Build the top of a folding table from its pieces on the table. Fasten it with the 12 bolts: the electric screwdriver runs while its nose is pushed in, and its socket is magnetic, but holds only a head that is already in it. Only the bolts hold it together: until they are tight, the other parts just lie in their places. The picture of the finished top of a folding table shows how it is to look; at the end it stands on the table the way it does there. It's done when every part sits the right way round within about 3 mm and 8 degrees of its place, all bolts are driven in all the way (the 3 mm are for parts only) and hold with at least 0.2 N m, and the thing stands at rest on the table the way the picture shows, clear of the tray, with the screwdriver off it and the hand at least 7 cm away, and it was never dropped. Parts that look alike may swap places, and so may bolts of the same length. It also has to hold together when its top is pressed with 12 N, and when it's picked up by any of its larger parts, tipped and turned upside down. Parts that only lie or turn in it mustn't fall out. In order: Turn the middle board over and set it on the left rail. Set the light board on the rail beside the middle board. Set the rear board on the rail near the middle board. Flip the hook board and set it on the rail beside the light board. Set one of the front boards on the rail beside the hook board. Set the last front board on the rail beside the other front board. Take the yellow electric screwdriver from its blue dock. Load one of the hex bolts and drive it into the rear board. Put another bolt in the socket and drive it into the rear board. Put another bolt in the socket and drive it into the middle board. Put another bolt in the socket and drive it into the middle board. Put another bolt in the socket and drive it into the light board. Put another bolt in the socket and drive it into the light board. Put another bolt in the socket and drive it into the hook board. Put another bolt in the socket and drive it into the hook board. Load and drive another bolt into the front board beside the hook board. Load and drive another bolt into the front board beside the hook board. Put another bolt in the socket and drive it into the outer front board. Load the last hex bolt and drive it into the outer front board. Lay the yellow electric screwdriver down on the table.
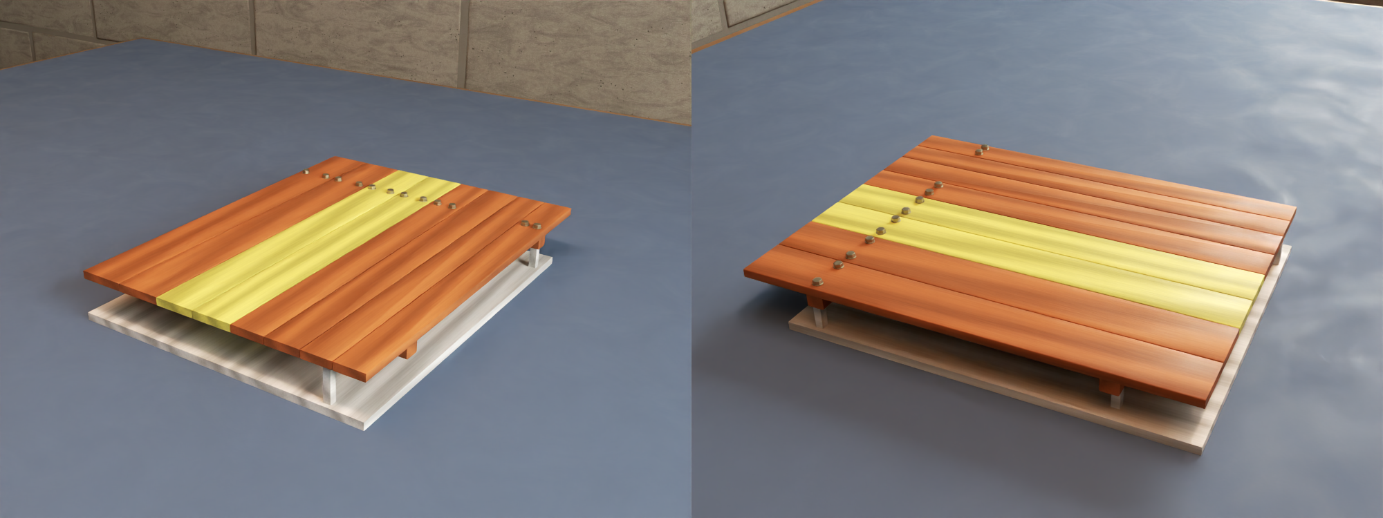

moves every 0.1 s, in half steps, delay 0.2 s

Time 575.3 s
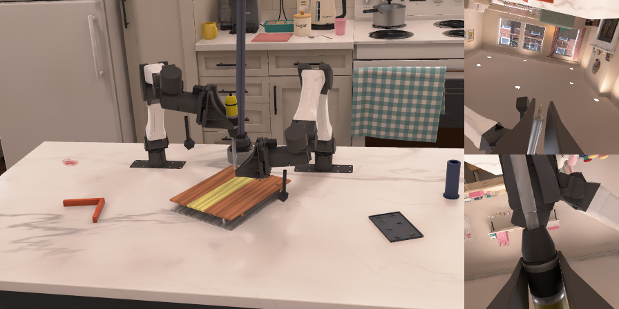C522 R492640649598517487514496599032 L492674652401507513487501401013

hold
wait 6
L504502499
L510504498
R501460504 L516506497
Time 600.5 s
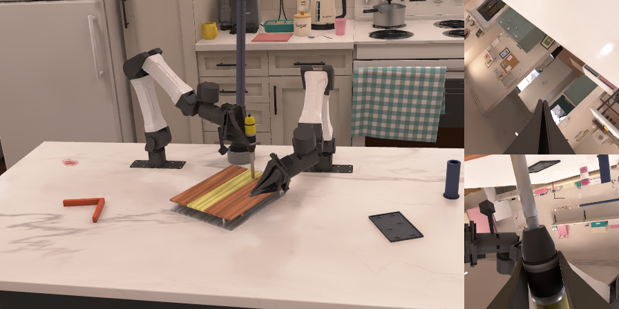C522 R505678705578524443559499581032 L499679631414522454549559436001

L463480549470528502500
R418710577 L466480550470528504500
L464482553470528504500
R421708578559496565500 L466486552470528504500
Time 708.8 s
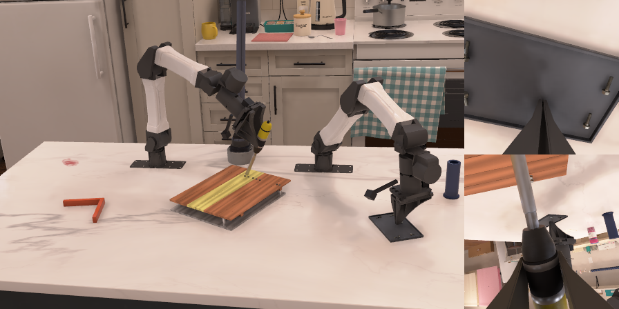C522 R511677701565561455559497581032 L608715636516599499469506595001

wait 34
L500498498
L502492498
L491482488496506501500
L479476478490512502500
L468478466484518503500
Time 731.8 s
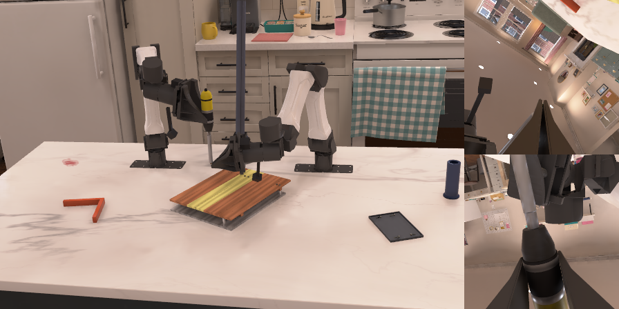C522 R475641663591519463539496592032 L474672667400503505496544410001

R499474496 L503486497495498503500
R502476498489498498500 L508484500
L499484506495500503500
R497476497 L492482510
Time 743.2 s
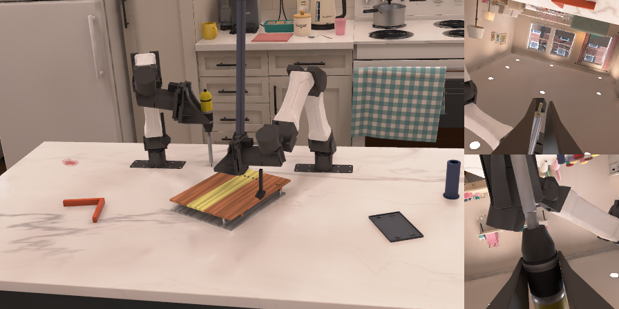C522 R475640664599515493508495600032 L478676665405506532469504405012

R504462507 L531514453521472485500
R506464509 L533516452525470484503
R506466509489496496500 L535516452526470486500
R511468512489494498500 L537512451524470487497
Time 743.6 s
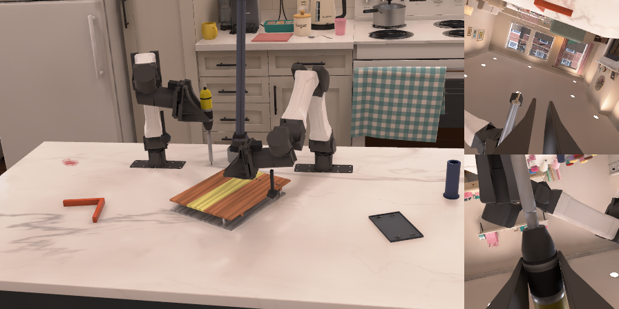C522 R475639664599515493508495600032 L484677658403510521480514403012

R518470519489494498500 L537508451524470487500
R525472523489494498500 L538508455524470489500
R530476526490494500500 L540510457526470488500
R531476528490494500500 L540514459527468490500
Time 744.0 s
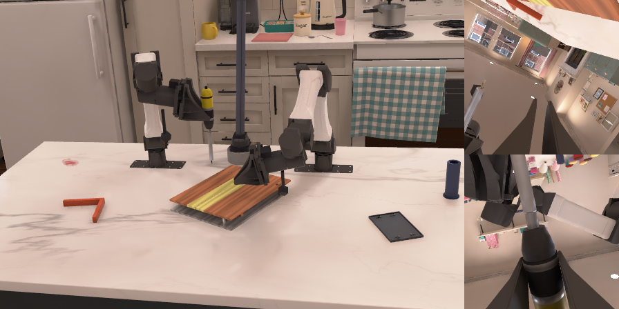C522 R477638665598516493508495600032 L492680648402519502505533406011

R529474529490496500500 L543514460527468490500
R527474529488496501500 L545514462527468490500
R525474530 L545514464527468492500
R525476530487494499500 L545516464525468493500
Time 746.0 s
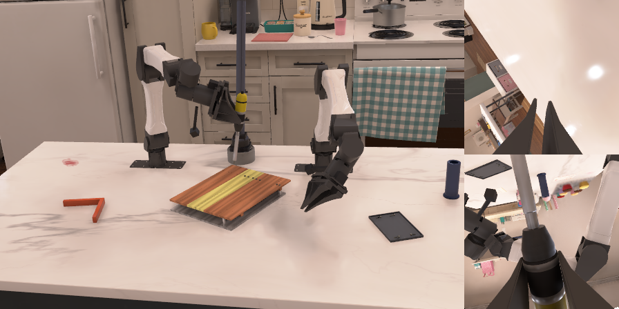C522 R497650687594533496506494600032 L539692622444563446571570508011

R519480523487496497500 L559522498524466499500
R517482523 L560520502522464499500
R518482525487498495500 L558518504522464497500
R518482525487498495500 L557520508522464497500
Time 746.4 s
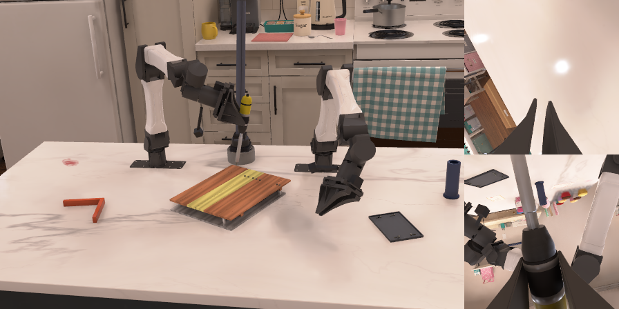C522 R500654692593537497506494600032 L550696621457572445566566535011

R521478522487498495500 L557520510524466499500
R521478522489498494500 L557518510522464499500
R519478523489498494500 L558518512522464499500
R517480523489498494500 L556518515522464497500
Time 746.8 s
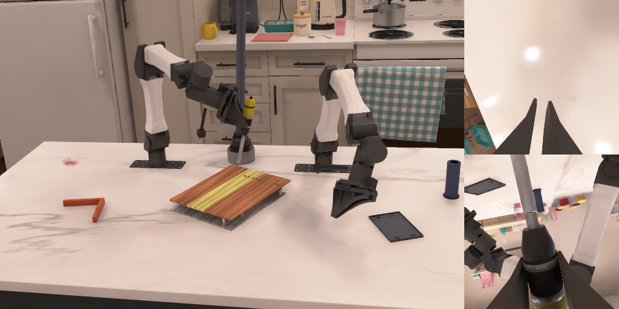C522 R502658697592540496507495600032 L561699622471580447556559558011

R517480523 L555516517522464497500
R517480523488498492500 L555516519522464497500
R515480523489498494500 L558518522522466497500
R515480521 L560518524522466497500
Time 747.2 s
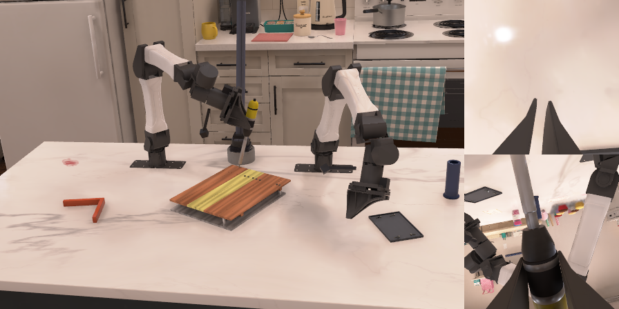C522 R504661703590543496507494600032 L572702625484587454540548578011

R515480521488498492500 L558518524520464498500
R517480521488498492500 L556518525520464496500
R519478521488496492500 L555516527522464495500
R517476515 L553516530522464495500
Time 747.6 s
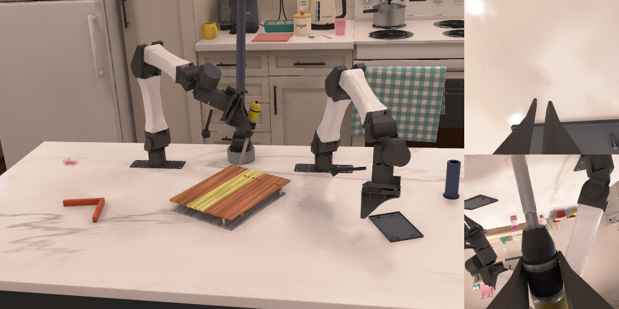C522 R505665708589545496507494600032 L583705630496593464521536591011

R514476509490498490500 L552516534522464495500
R513478503 L549518537522464495500
R514476499 L549518539521464493500
R515476495487498488500 L549516539519466494500
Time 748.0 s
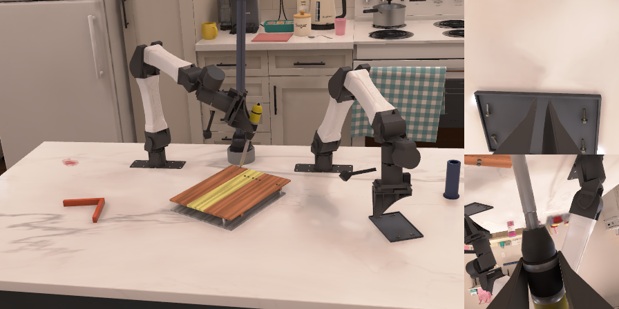C522 R506668713588547497506494600032 L593708635506597478499523597011

R515474493 L550512541519466494500
R514474491 L542510536517472494500
L528508527513480495500
R513468493 L515504515508488498500
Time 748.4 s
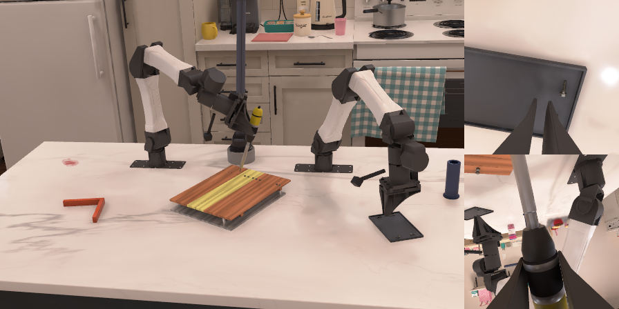C522 R506671714588548497507494600032 L602711642513599491479512597011

L508502509
L505502503
R514462491
hold
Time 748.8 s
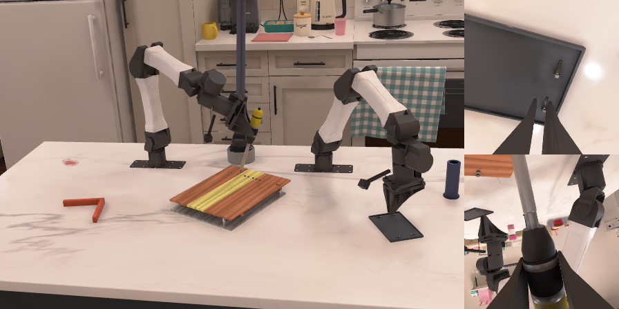C522 R506672714588548497507494600032 L606712647516599500468505594011

hold
hold
hold
hold
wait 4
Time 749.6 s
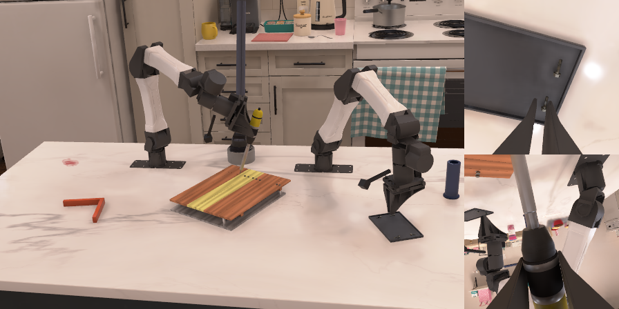C522 R506672714588548497507494600032 L606712646516599500467506594011

hold
hold
hold
hold
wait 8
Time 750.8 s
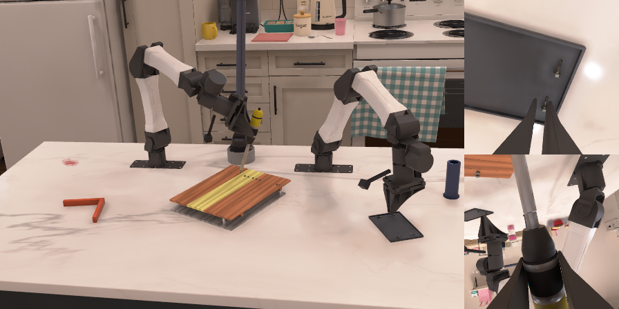C522 R506672714588548497507494600032 L606712646516599500467506594011

hold
hold
hold
hold
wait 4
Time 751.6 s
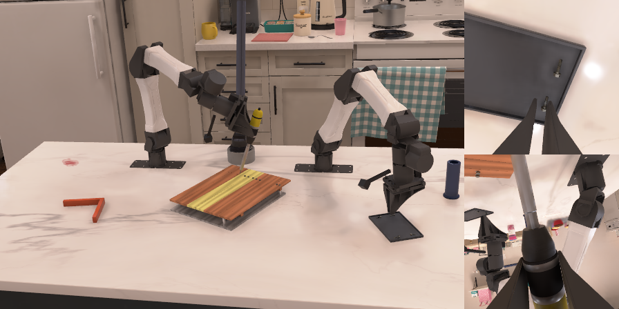C522 R506672714588548497507494600032 L606712646516599500467506594011

hold
hold
hold
hold
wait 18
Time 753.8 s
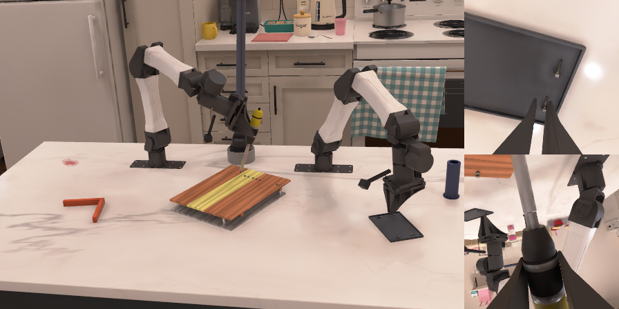C522 R506672714588548497507494600032 L606712646516599500467506594011

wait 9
R514466491 L503508503
R514472491 L505516505502496500500
R514476489 L503522505
R514476491489496488500 L501526506500496502500
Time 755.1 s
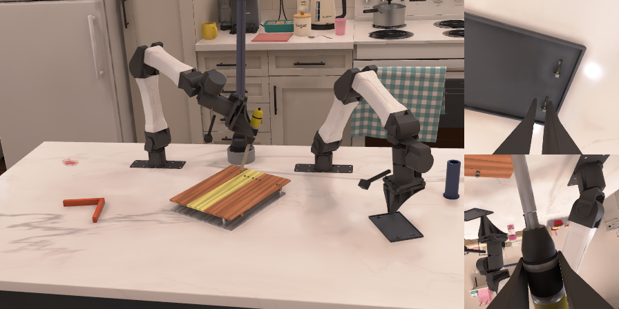C522 R506672714588548497507494600032 L607712646516599500467506594011

R514476491 L501520504
R514476489491498488500
R510474492492498490500
R508474500
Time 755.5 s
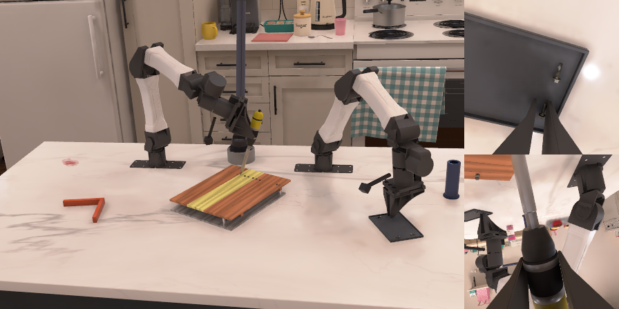C522 R506674714588548497506495600032 L607715647515599500466505594011

R509474502
R505472495
R507472492
R506474491
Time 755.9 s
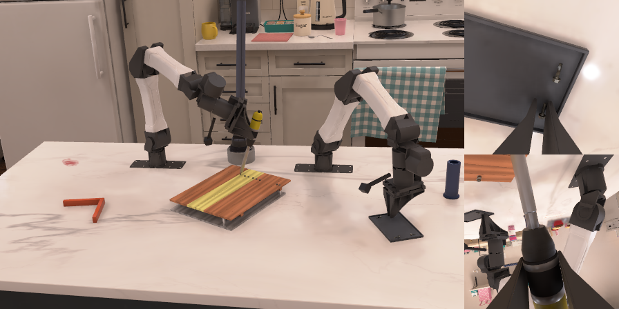C522 R506674714588548497507495600032 L607715647515599500466505594011

R504474491
R503474493
R505472495
R505474495492500491500
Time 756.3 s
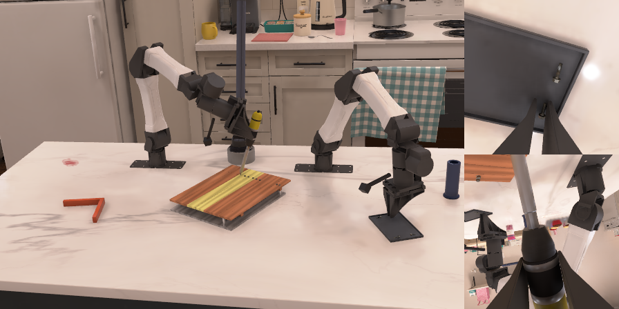C522 R505674714588547497506495600032 L607715647515599500466505594011

hold
hold
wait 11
R505472493492500490500 L502508502502498500489
R497468495492498481500
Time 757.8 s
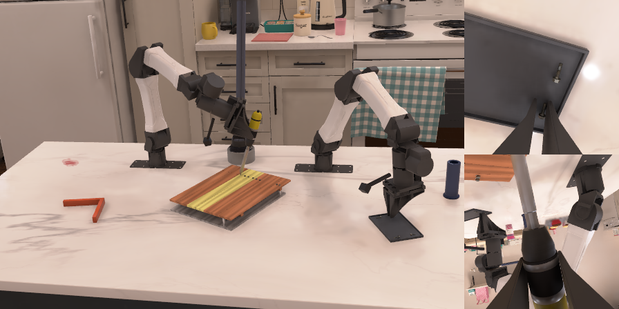C522 R505674714588547497506495600032 L607715647515599500466505594011

R487466497492498473500
R477466497491498467500 L502508500
R471468498490498463500
R469470498488500464500
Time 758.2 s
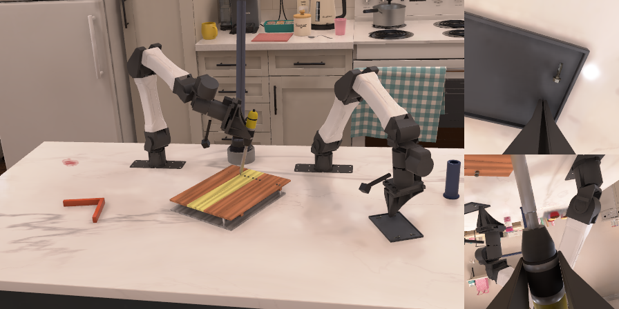C522 R503673714592539497506494600032 L607715647515599500466505594001

R471472500489500466500
R480474500488498474500
R488476501
R496476501492498490500
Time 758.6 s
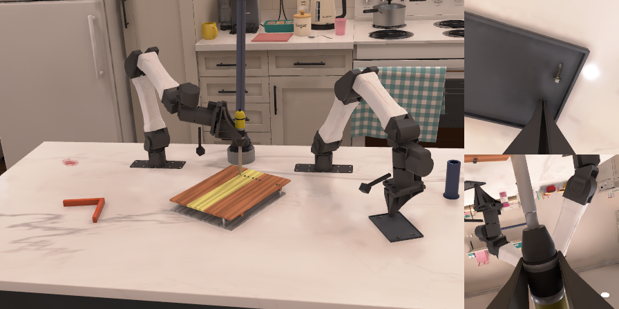C522 R496673714598521495506494600032 L607715647515599500465505594001

hold
R502478498492498493500
hold
hold
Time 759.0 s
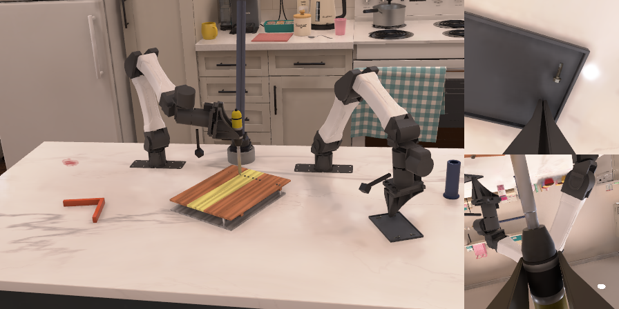C522 R495673714598518496505495600032 L607715647515599500465505594001

hold
hold
hold
hold
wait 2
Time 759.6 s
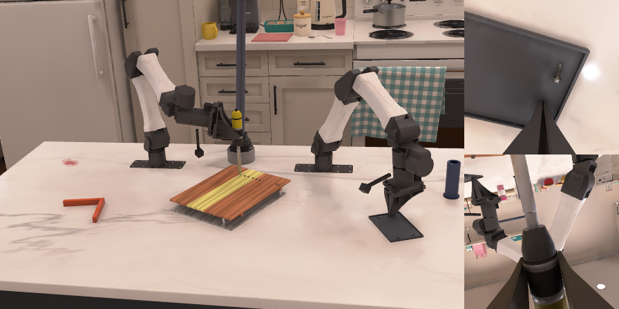C522 R495673714598518496505495600032 L607715647515599500465505594001

hold
hold
hold
hold
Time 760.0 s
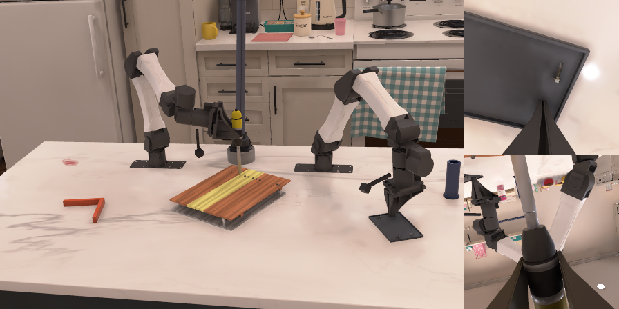C522 R495673714598518496505495600032 L607715647515599500465505594001

hold
hold
hold
hold
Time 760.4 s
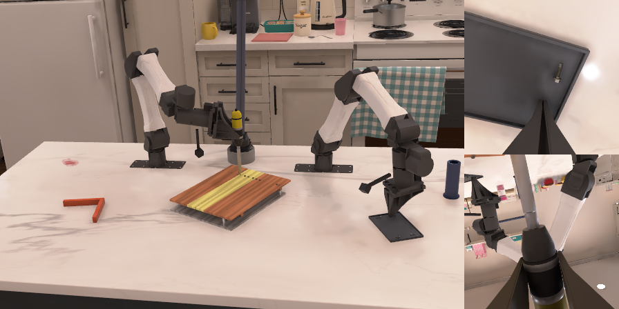C522 R495673714598518496505495600032 L607715647515599500465505594001

hold
hold
hold
hold
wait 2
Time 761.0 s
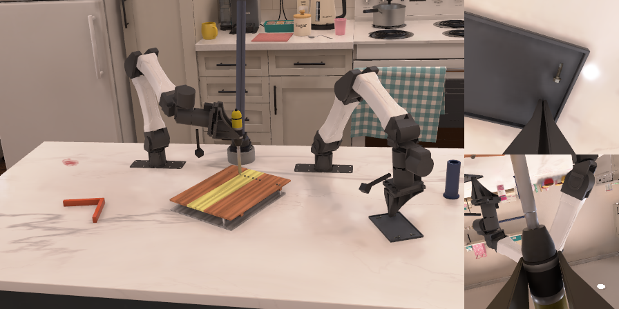C522 R495673714598518496505495600032 L607715647515599500465505594001

hold
hold
hold
hold
hold
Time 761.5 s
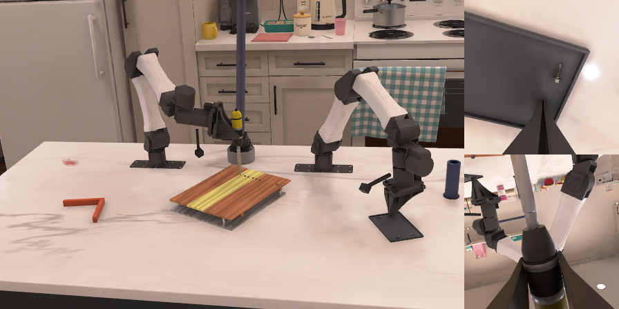C522 R495673714598518496505495600032 L607715647515599500465505594001

hold
hold
hold
hold
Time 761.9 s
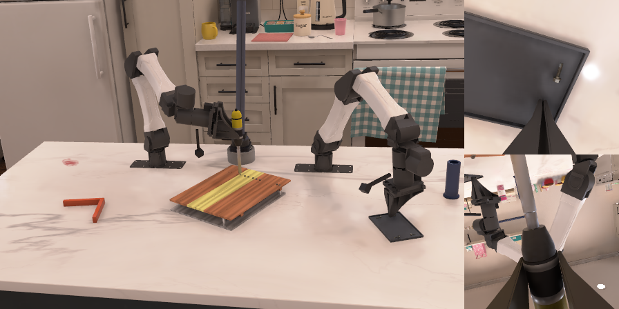C522 R495673714598518496505495600032 L607715647515599500465505594001

hold
hold
hold
hold
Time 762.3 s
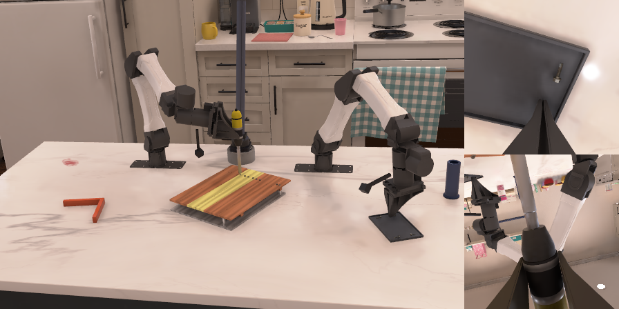C522 R495673714598518496505495600032 L607715647515599500465505594001

hold
hold
R502478498 L502504500
R502482498495498495500 L502496500500500500500
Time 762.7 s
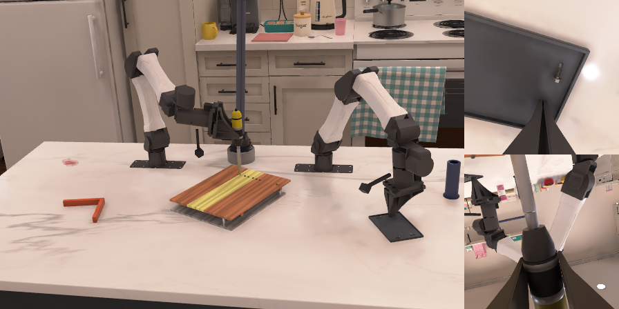C522 R495673714598518496505495600032 L607715647515599500465505594001

R500494502500498498500 L496486493498504500500
R497510507505500503500 L483476479494510499500
R492528510514502507500 L472472465486516501500
R485546515521504512500 L456476454480524502500
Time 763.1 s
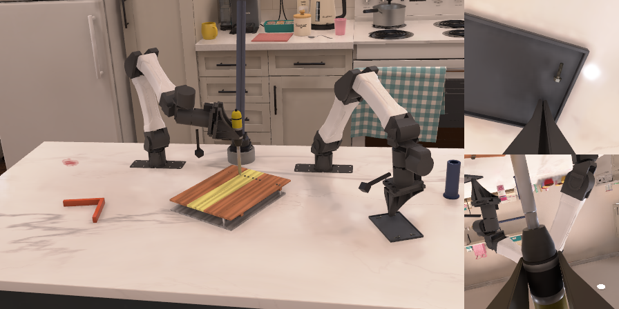C522 R495674715598519496505495600032 L606714646515599499467506594001

R481564525530504516500 L446476448476530503500
R476582530537504521500 L440476447476532503500
R471600539546506525500 L439478452476532501500
R467618548554506532500 L439480454476532501500
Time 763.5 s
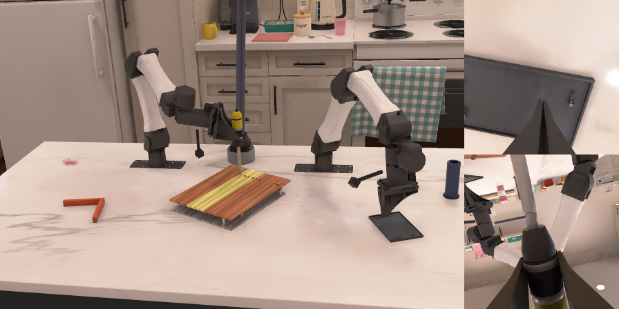C522 R495675714598520495506495600032 L597710637512598484483518597001

R464622551556508533500 L439482456476534503500
R463620549 L440480458476534503500
R463620549556508531500 L437480462476532501500
R463620549 L431478466476532501500
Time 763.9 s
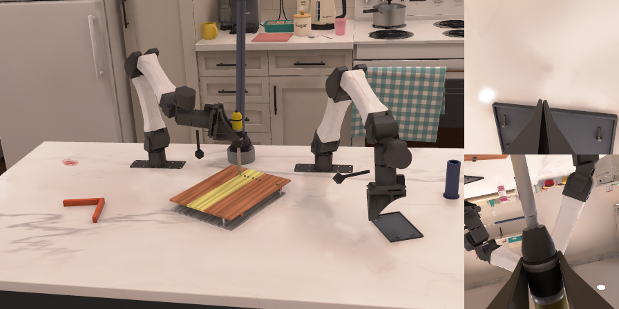C522 R495676715598520495506495600032 L585707628505594467504533594001

L430476470478534501500
L431474474476534501500
R466620550 L430474478476534501500
R466620552 L429476482478532501500
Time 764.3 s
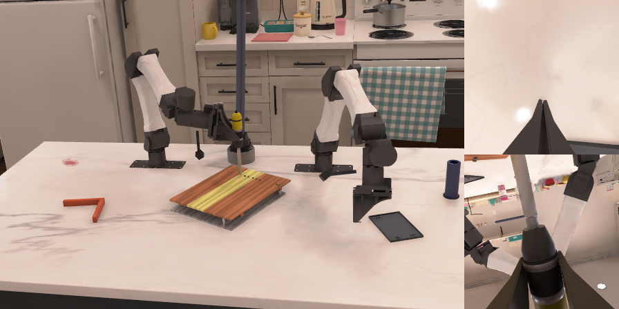C522 R495676714598520495506495600032 L572703622495588454523546586001

R464620551 L431474482478534501500
R464622551 L431472484476534501500
L432472488476534501500
L427472493476534501500
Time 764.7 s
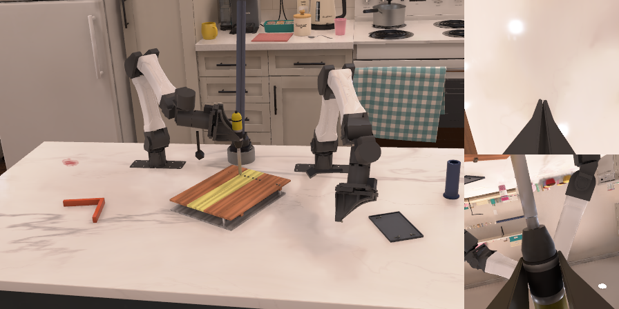C522 R495676714598520494507495600032 L559699618483581443541558571001

R464622553 L424474498475534499500
L427476503475532499500
R464622551 L430476507476532501500
L430476509476534501500
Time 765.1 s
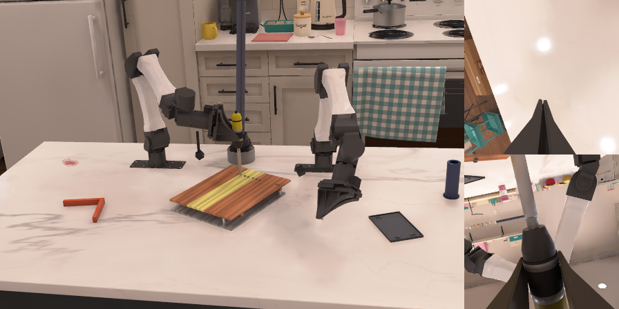C522 R495677714598520494507495600032 L547695617471572437553567553001

L430474509476534501500
R466620552 L426472510476532501500
L427472513476532501500
R464622551 L428476519476532501500
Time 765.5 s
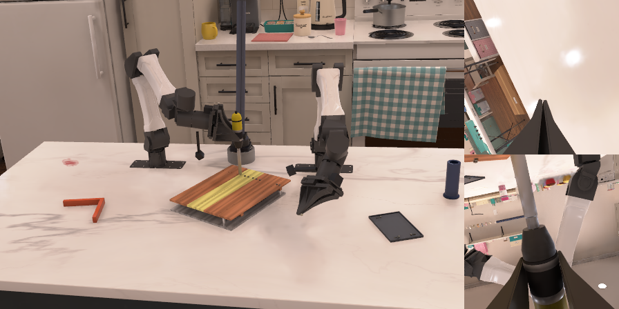C522 R495677714598520494507495600032 L533692618457562435561573529001

L432478525476532501500
L434480526476532501500
L436480528476534501500
L437480530474534501500
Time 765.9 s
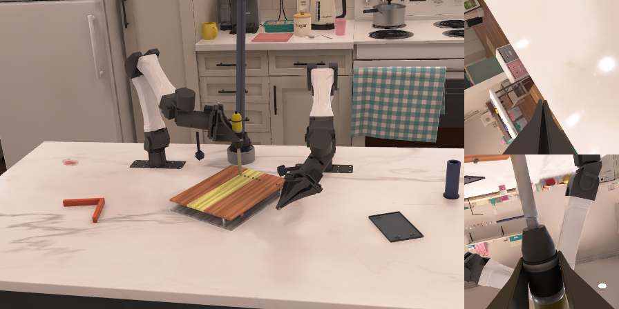C522 R495677714598520494507495600032 L517687622441551438565576501001

L438478534474532501500
R466622552 L440478537474532501500
L439476542474532503500
R464622551 L438478546474532503500
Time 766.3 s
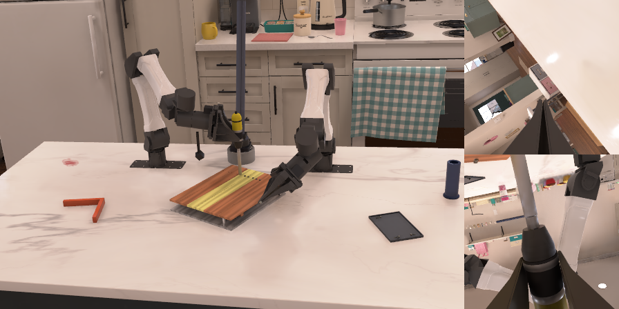C522 R495677714598520494507495600032 L505684627427541445561575475001

L441480549474532503500
R466624552557504535500 L445480550474532503500
L450480552474530503500
R466622552 L448480554473530506500
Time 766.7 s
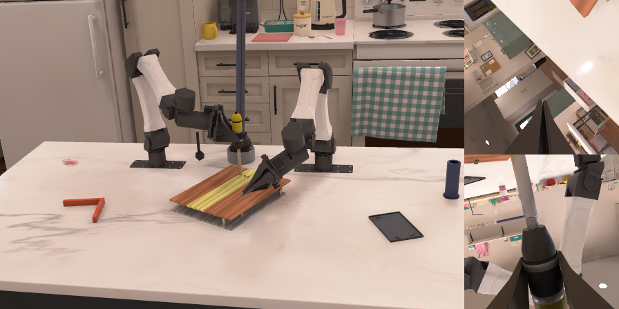C522 R495677714598520494507495600032 L493681636416531456552570450001

L450480556473530506500
R464622551556506533500 L454482555473530506500
L459482556473530506500
R467624554 L459484558473532506500
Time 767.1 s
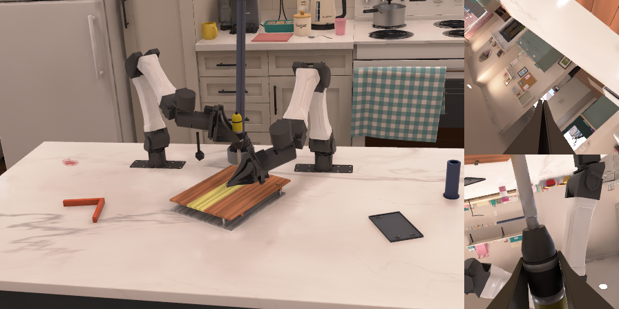C522 R495677714598520495507494600032 L483678646407522469538561430001

L460484560473532508500
L464484561473530508500
L469488564473530510500
L469490566473530510500
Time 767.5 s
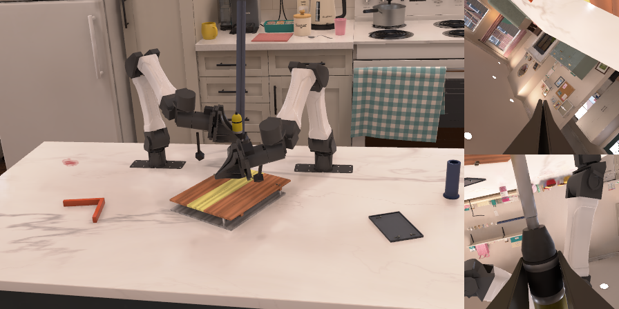C522 R495677714598520495507494600032 L475676657402514486519548414001

R467612548549504530500 L473490565473528510500
R476596540544504525500 L475488565473528510500
R482580532537502521500 L481490553477524509500
R484562522528502517500 L486492538483516508500
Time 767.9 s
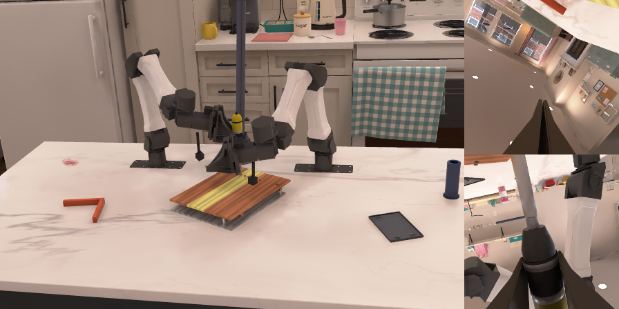C522 R495677714598520495506495600032 L470675668400508501502535406001

R491544514521502512500 L492494522489508504500
R496526511514500507500
R499512506505500503500
R503500503498500500500
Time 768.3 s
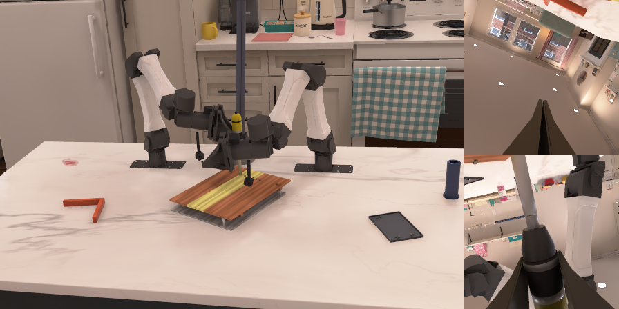C522 R495676714598518496505494600032 L467674675401504511490524403001

R504496501496500499500
R504496501 L499494506
hold
hold
